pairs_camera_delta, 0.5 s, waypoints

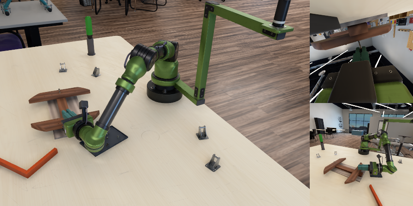R -322 41 1025, -62 -35 71, -79 29 -55, 6. Camera 674, 3 -84 -54

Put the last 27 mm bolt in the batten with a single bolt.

position x=+0 y=+11 z=+7 rotation rx=+1.5 ry=-0.7 rz=+1.2 grip=-6
